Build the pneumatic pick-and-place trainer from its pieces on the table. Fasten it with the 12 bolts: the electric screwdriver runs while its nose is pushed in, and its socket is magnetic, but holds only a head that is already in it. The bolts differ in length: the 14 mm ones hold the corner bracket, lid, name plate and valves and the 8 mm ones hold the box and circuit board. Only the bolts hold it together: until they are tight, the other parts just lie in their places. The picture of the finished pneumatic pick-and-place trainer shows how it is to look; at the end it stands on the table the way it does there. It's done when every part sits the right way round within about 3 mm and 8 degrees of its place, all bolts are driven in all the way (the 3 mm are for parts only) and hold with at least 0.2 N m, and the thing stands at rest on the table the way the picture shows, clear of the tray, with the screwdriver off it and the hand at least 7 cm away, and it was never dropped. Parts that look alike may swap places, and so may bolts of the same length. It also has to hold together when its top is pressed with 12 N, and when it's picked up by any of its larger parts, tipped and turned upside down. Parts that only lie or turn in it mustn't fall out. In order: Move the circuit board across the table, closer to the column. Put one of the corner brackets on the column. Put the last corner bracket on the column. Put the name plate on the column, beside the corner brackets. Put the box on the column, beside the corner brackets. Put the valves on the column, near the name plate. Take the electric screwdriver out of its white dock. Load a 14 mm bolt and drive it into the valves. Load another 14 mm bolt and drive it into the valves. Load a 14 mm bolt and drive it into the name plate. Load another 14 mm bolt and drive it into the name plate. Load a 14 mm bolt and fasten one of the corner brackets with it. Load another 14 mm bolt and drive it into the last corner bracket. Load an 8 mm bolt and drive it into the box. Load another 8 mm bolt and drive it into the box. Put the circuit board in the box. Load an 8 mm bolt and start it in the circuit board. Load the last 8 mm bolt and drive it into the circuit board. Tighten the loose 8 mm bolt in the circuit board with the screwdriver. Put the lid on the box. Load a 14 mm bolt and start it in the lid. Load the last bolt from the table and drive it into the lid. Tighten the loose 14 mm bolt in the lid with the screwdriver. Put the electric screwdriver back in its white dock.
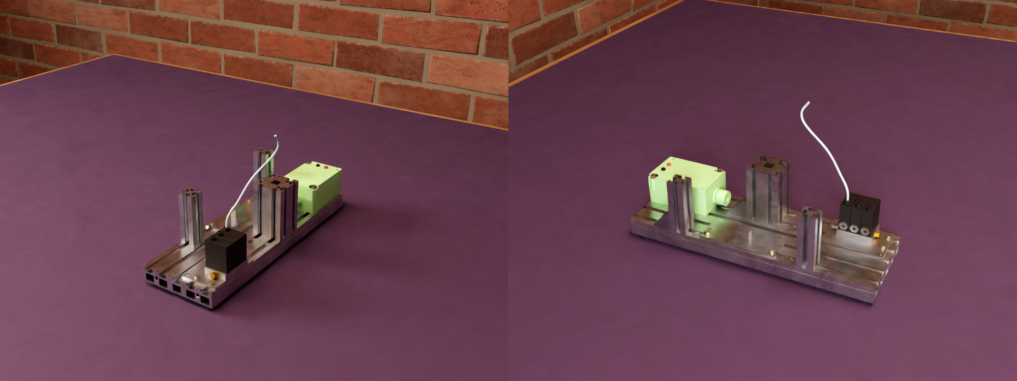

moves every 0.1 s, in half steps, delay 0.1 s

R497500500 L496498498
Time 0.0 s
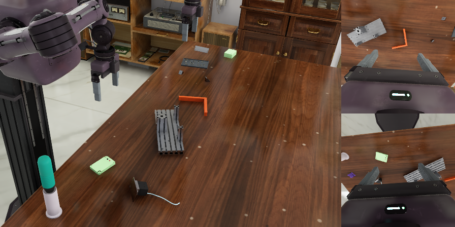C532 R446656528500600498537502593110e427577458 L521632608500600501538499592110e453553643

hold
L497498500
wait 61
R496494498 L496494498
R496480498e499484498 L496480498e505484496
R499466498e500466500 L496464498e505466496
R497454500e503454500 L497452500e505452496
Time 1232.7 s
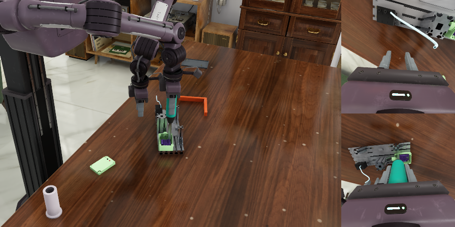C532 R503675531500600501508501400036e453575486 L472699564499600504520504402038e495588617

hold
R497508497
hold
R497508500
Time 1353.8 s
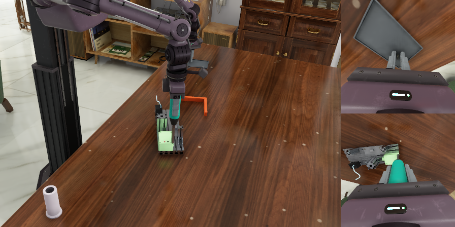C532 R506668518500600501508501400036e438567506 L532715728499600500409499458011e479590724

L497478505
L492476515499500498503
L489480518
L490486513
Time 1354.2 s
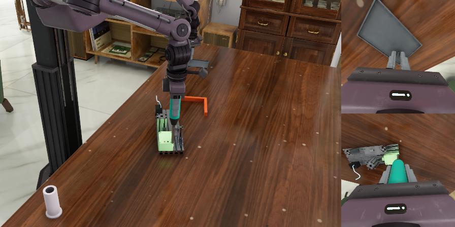C532 R506668518500600501508501400036e438567506 L531711730500600499409499458011e477588727

L494492508
L496496501502500499495
hold
L499496498
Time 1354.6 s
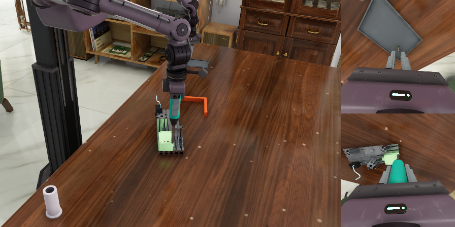C532 R506668518500600500508501400036e438567506 L530710732500600499409500458014e475587728

hold
hold
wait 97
R497494500 L497500500
R497486500 L497510500500504500500
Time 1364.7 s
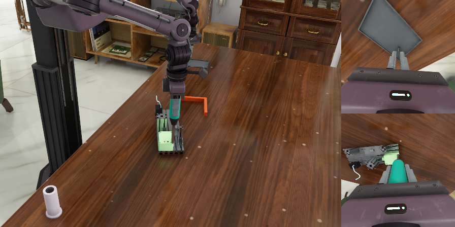C532 R506668518500600500508501400036e438567506 L530709732500600500409500458009e475587728

R497478500 L496516498500508500500
R497470500 L497518497500506500500
R497462500 L497514497500504500500
R497454500 L497510500
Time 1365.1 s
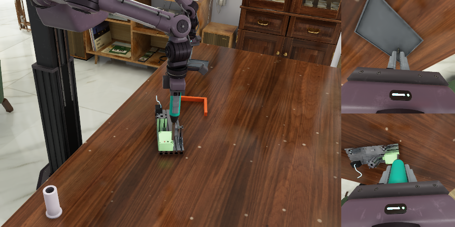C532 R506664518500600500508501400036e438565506 L530713731500600500408500461009e477589727

R494450500 L497506500500502500503
R494460500 L499500498500502500503
R496476498 L497498500500500500503
L497498500500500500497
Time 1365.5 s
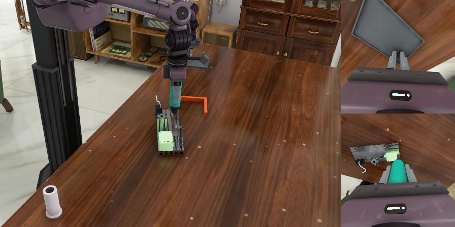C532 R506655518500600500508501400036e436561505 L530715731499600500407499463011e478590726

R497494500
R497496500
L499496498
L499496496
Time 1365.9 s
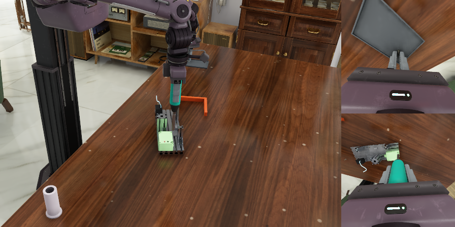C532 R506654518500600501508501400036e436560506 L530715731499600500407499463006e478590725

L498496494
hold
hold
L499500498
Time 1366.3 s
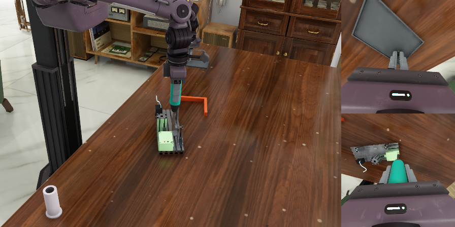C532 R506654518500600501508501400036e436560506 L531715731499600500407499463006e478590726

L497502497
hold
hold
L497498500500500500494
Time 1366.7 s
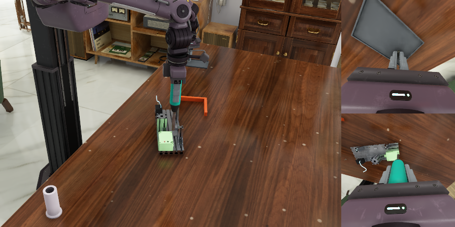C532 R506654518500600501508501400036e436560506 L531715730499600500407499463006e478590725

hold
hold
hold
hold
hold
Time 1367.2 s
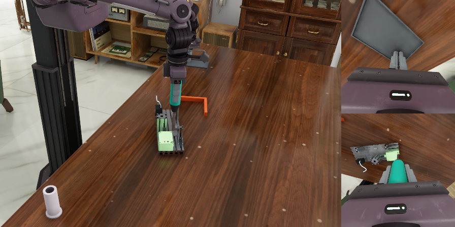C532 R506654518500600501508501400036e436560506 L531715730499600500407499463002e478590725

hold
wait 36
R497496508500502500500 L497492500
R497494521500504500500 L497480500
R495492544500508500500 L495470485496500498500
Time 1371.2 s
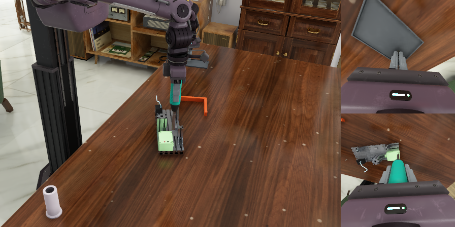C532 R506654519500600501507501400036e436560506 L530714731499600500407499463002e478590725

R492488567500514500500 L491466465489502499500
R488488587500518500500 L485468436480506501500
R488488597500518500500e526496525 L479474410472508501500
R490486598502520499500e530482535 L474480396467510499500
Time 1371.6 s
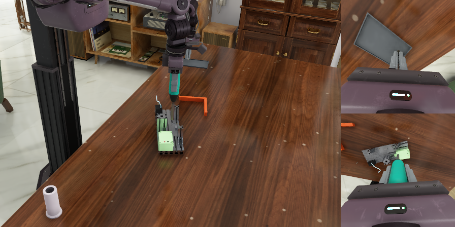C532 R505652536500600500496500400036e438560508 L529708720499599489406495466002e474586729

R490484598502520499500e531478542 L470484391465510499500
R488486597500520500500 L470484391465508499500
R490484598500520500500e536486548 L470480391463508497500
R491484597503520500500e535480557 L471478393463510497500
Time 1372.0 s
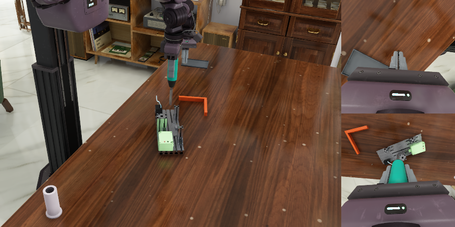C532 R503649558500600500481500402036e444557516 L523704696499593463404489475002e470585732

R491486600502520499500 L473480394465510496500
R491486600500520500500e535488565 L474480393465508496500
R492486599500520500500e533484572 L473476392464506494500
R493488590500518500500 L473476394464508494500
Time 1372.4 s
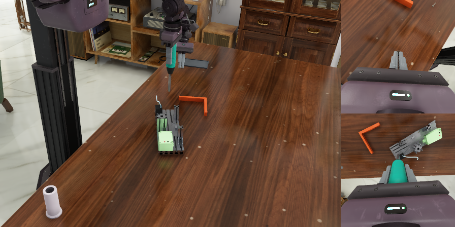C532 R502647580500600501466501406036e452553528 L518700672498580440402486485002e469586732

R491488576502514499500 L471480396465508493500e521512485
R491490557502512499500 L473480394465506493500
R494492536500508500500 L471478393465504493500
R494494518 L473476394464504492500
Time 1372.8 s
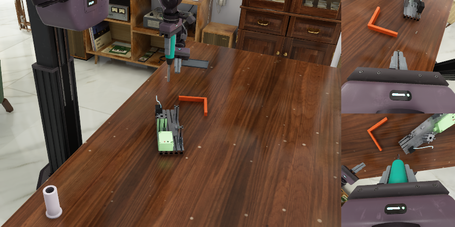C532 R501645596501600501456501410036e457552539 L512696649497561421401488494002e472588730

R497494505 L475476395464506492500
R497496500502500499500 L474476396464504492500e534544463
L475476397465502490500
L477474399465502490500
